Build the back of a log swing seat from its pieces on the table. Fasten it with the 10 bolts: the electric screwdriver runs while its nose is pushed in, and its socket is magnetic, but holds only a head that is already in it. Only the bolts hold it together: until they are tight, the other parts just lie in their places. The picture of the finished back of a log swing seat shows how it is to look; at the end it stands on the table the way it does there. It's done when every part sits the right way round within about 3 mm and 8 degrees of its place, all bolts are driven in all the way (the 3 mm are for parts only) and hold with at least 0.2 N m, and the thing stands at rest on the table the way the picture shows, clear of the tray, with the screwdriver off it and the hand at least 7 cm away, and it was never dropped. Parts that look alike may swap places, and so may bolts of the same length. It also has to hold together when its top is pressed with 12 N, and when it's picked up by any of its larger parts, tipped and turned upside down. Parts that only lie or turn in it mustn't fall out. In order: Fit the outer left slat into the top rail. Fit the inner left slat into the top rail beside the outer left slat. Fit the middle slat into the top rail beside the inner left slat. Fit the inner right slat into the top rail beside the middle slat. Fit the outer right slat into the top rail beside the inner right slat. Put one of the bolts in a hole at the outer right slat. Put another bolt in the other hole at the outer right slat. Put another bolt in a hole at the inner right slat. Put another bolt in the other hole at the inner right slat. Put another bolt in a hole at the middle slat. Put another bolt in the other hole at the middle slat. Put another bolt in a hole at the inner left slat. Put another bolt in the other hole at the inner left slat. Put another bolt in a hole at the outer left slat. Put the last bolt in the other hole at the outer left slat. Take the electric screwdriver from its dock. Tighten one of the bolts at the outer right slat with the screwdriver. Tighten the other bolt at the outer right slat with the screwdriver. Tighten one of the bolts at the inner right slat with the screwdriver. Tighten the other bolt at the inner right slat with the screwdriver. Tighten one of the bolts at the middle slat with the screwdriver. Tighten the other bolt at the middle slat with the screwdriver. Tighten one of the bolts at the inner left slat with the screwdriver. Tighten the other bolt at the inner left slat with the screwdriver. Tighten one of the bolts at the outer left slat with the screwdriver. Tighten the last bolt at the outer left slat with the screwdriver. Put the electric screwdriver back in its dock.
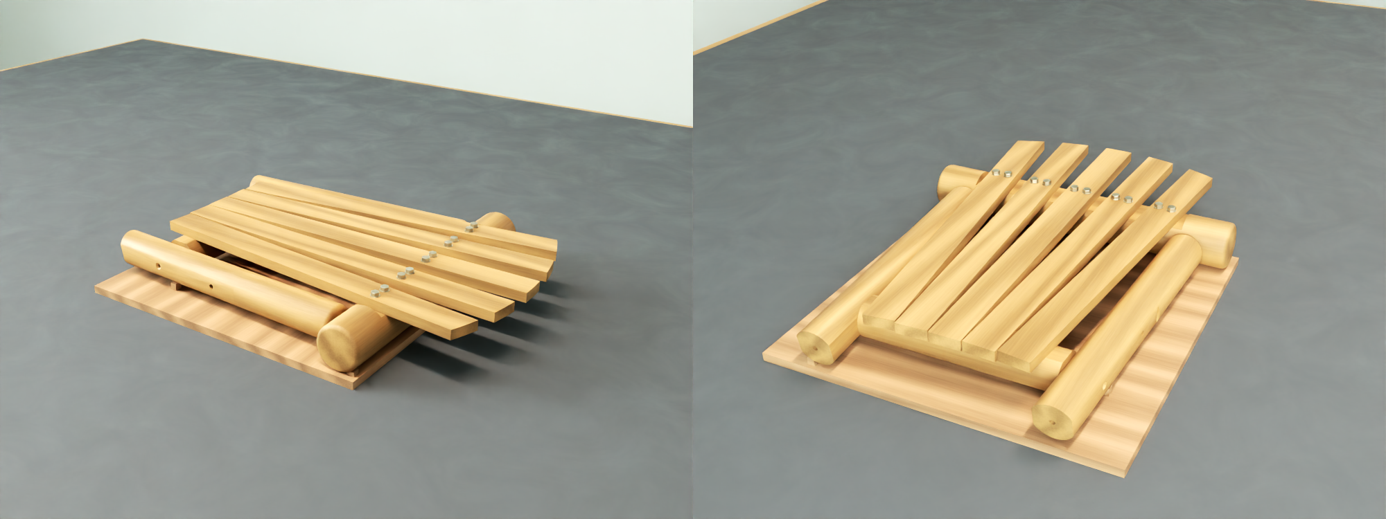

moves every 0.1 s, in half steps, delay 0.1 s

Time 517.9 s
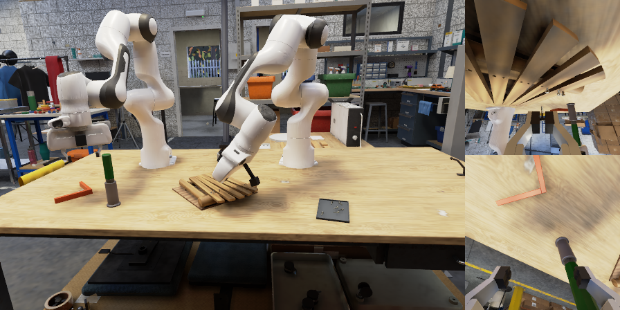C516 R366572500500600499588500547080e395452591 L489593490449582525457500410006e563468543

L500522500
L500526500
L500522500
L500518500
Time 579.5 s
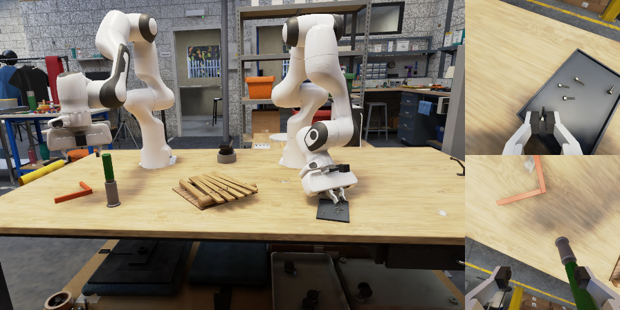C516 R366572500500600499588500547080e395452591 L588611477527568432407500462008e576468541

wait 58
L500498500
L501494498
L498486499500498500500
L494474500501496498500
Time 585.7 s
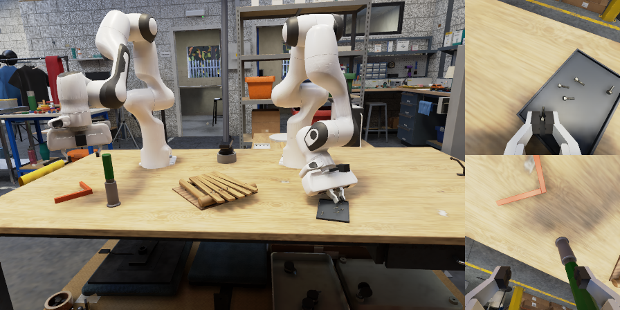C516 R366572500500600499588500547080e395452591 L588610477528568432407500462006e576468542

L484462503503494499500
L473454506504490501500
L460448508506486502500
L442444511508484502500
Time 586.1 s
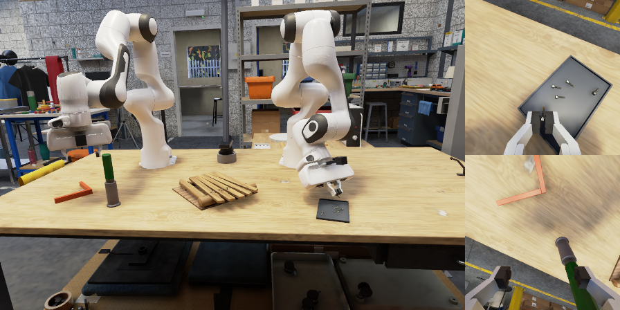C516 R366572500500600499588500547080e395452591 L585603478531569435409501458006e575463548

L426446514511482506500
L415454515513480511500
L408464517514480515500
L404472517515480519500
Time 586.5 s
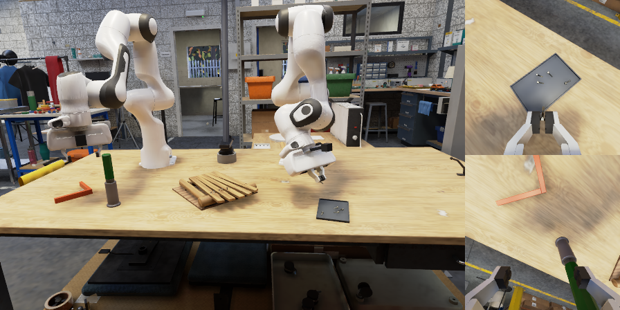C516 R366572500500600499588500547080e395452591 L570592481537575445416501445006e572457559

L400478518517480525500
L398482517522480530500
L397488519525482533500
L396494521526482538500
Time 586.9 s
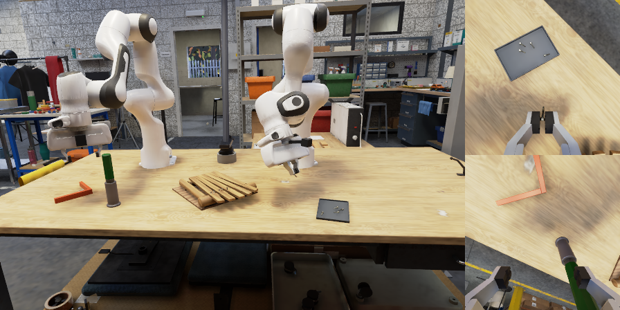C516 R366572500500600499588500547080e395452591 L548587485530587462426497433006e569454565

L398500522529480541500e497504491
L403504519530480543500e507508477
L407508516531482546500
L408512518535484547500
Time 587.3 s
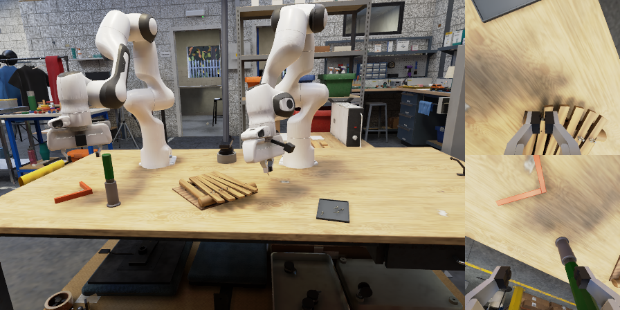C516 R366572500500600499588500548080e395452591 L526586489507599485438492422006e568455564

L414516520537484548500
L420518518535484547500e541534431
L431520513534486545500
L443518509529488539500
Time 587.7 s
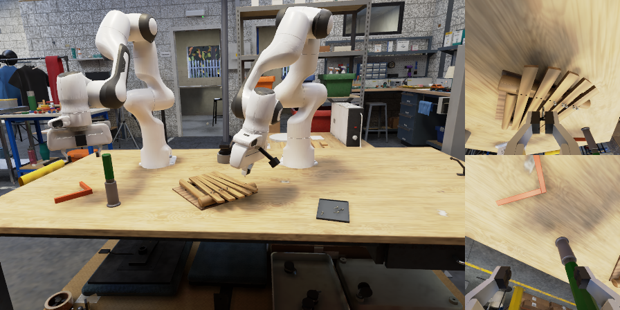C516 R366572500500600499588500548080e395452591 L507590494474596509450494414006e572460553

L456516507526492531500
L471512505518494523500
L484510503512496514500
L493506502
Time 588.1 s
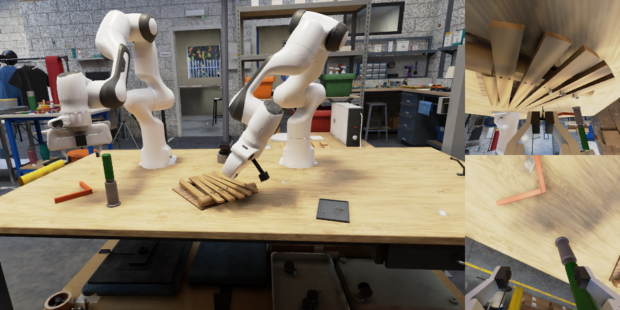C516 R366572500500600499588500548080e395452591 L497593496452585523456499410006e581469540

hold
hold
hold
hold
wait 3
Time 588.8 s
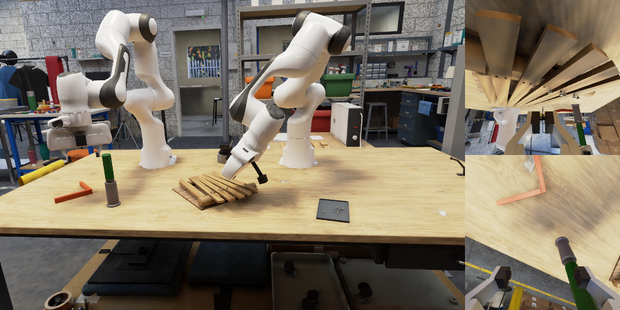C516 R366572500500600499588500547080e395452591 L496594496449583525457500410006e583471538

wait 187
L500506500
L500512500
L498520499
L499526497
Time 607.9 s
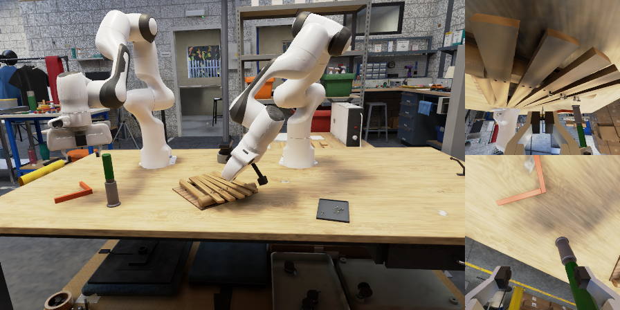C516 R366572500500600499588500547080e395452591 L496595496449583525457500410006e583472537

L498524499
L498518499
L500512500
L502508501
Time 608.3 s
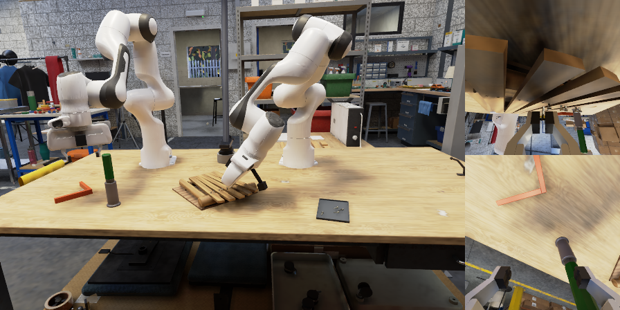C516 R366572500500600499588500548080e395452591 L496600495449583525457500410006e582475534

L500504500
hold
hold
L497500501
hold
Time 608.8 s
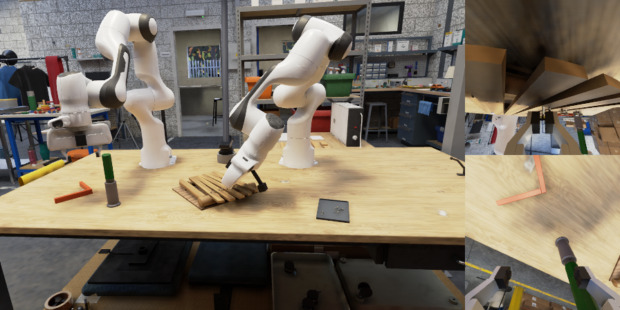C516 R366572500500600499588500547080e395452591 L496601495449583525457500410006e582476533

L500502500
L503502499
hold
L502502501
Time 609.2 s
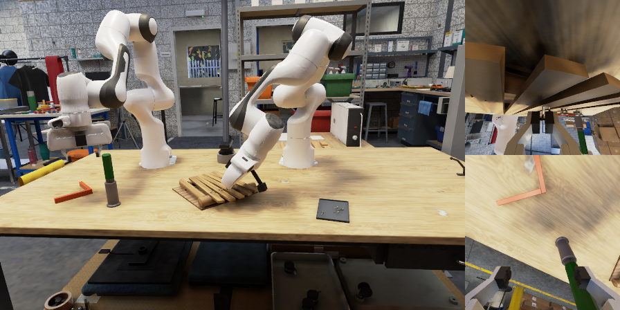C516 R366572500500600499588500547080e395452591 L496601495449583525457500410006e582476533

hold
L499500502
hold
L500502500
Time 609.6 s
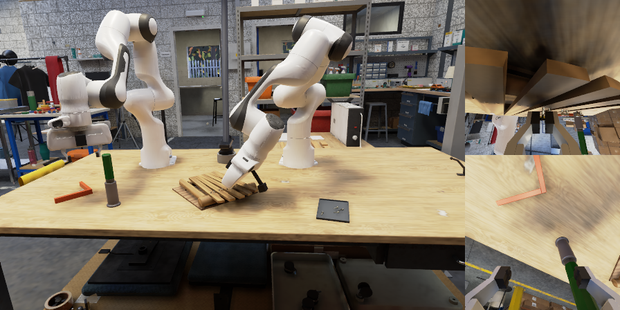C516 R366572500500600499588500547080e395452591 L496601496449583525457500410006e582476533

L501502498
hold
hold
hold
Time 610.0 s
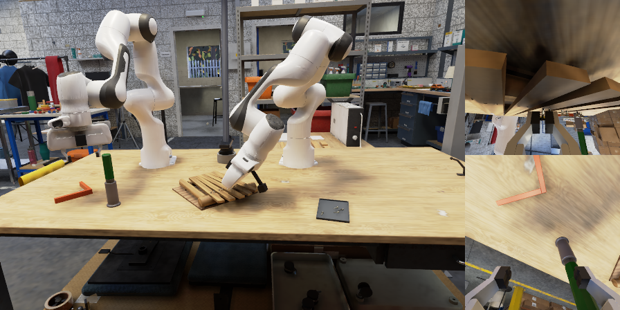C516 R366572500500600499588500547080e395452591 L496601496449583525457500410006e582476533

hold
hold
hold
hold
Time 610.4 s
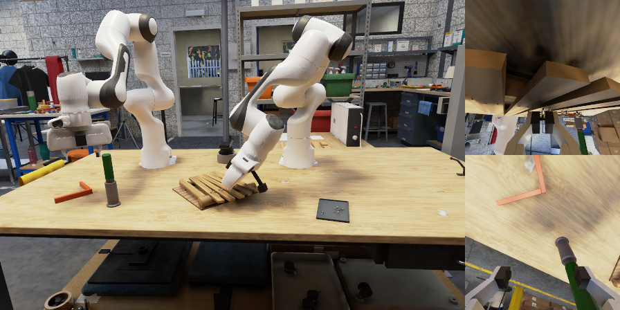C516 R366572500500600499588500547080e395452591 L496601496449583525457500410006e582476533

hold
hold
hold
hold
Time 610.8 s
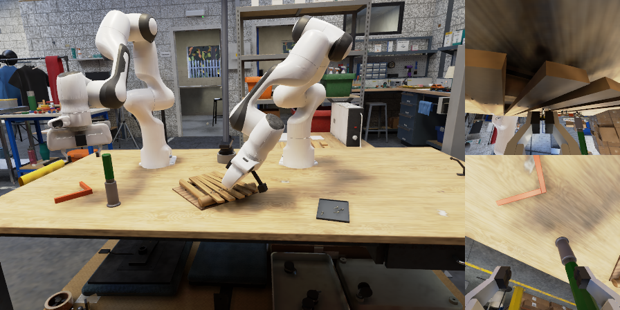C516 R366572500500600499588500547080e395452591 L496601495449583525457500410006e582476533

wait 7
L500500500500500500515
L500500500500500500506
hold
hold
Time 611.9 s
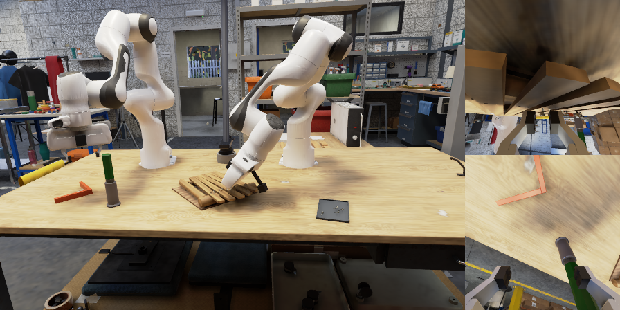C516 R366572500500600499588500547080e395452591 L496601495449583525457500410020e582476533

hold
hold
hold
hold
hold
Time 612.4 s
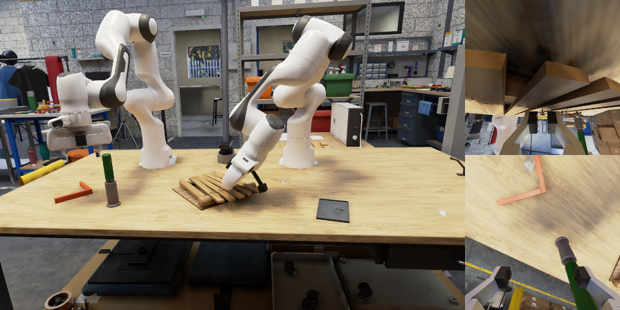C516 R366572500500600499588500547080e395452591 L496601495449583525457500410012e582476533

hold
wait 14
L500496500
L501490498
L505484497502496501500
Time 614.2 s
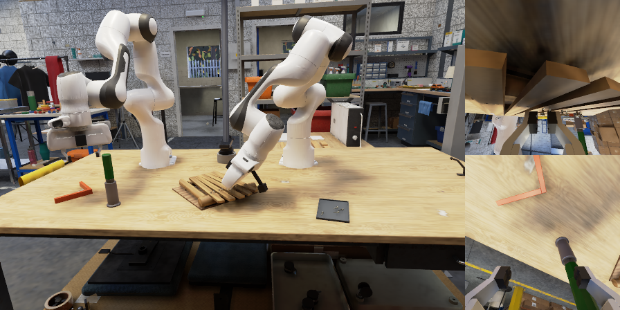C516 R366572500500600499588500547080e395452591 L496601496449583525457500410012e583476533

L509482499504490499500
L518484495509480497500
L526484492515472494500
L536490486519462494500
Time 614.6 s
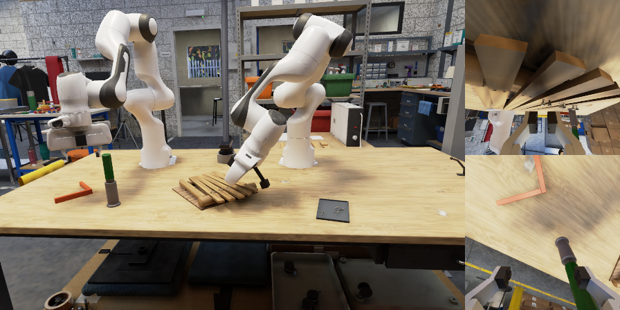C516 R366572500500600499588500547080e395452591 L498598495448582523464504407012e584473536

L543494484523456493500
L552500483526450492500
L552502481528446492500e503486516
L552504483530446493500
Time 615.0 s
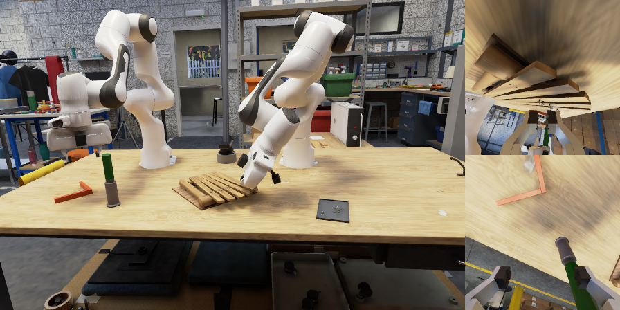C516 R366572500500600499588500547080e394452591 L507596492446582520497521402012e586470540

L552504483530446493500
L554502484529446495500
L554504482529448495500
L554504482531448495500
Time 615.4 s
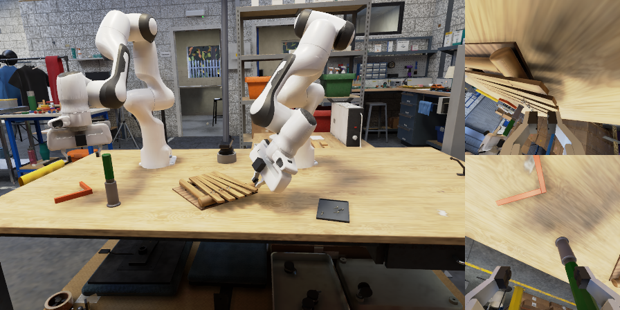C516 R366572500500600499588500548080e394452591 L519597488442580514537541417012e587468543

L554504484531448495500
L554502484530448497500
L550502483532448498500
L552502481532448500500
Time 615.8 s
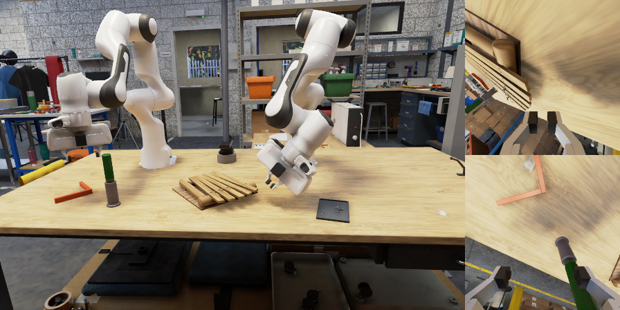C516 R366572500500600499588500547080e394452591 L530597484440579510566556450012e589466545

L554502482532448500500
L556504482534448500500
L554504482534450500500
L555502480535450503500
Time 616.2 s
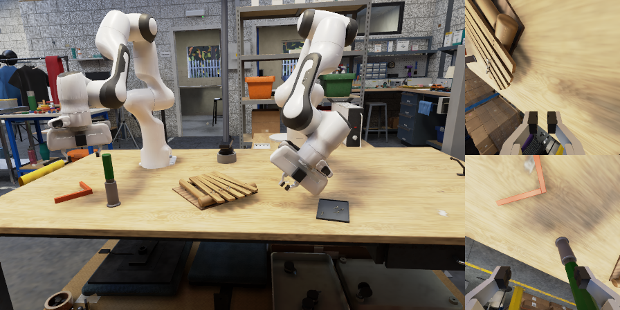C516 R366572500500600499588500547080e394452591 L542598481437578505577563495012e591466545

L553502479535450503500
L552506481535450503500
L549506484534450505500
L552506483534450505500
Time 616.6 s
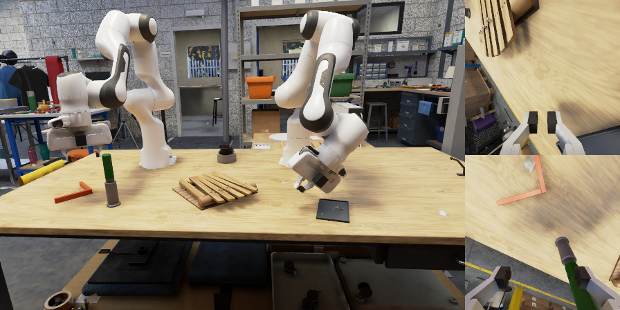C516 R366572500500600499588500547080e394452591 L553599476435576500569560541012e594467545

L552506481536452505500
L551508479537452508500
L550510481537452508500
L550510483537452508500
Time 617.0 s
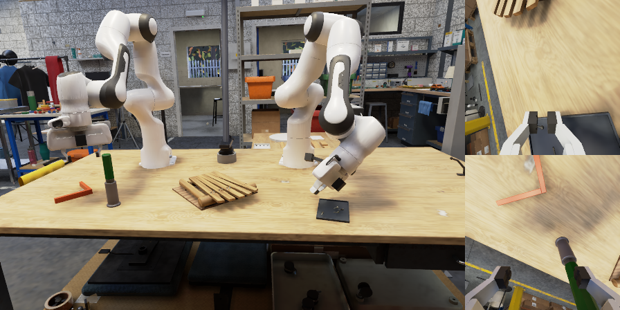C516 R366572500500600499588500547080e394452591 L564600472432573496544545578012e597469544

L549510484537452510500
L549510484535454509500
L547510484535456509500
L540510486530464510500
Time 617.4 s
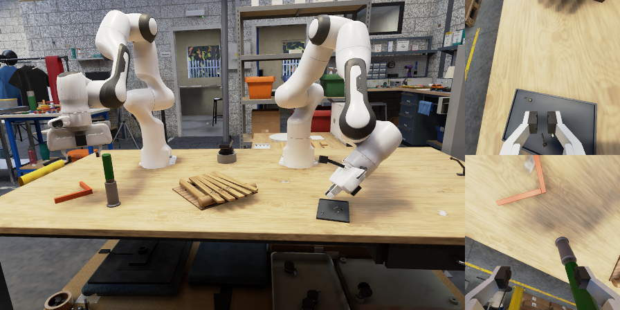C516 R366572500500600499588500547080e394452591 L575602469430570491509522597012e600472542

L535510490525470508500
L526508492517478506500
L516506495510486503500
L507502498504494501500
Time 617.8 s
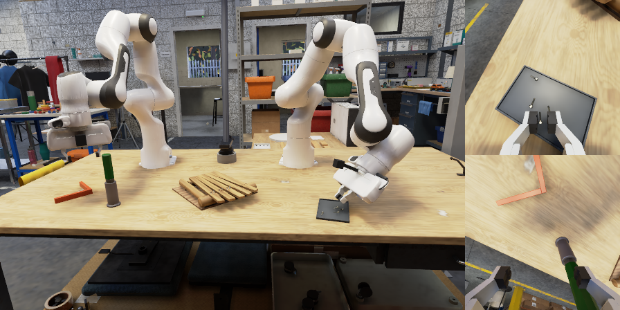C516 R366572500500600499588500547080e394452591 L583604466428568488485502599012e603474540

hold
hold
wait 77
L503504499500498500500
L503510499500496500500
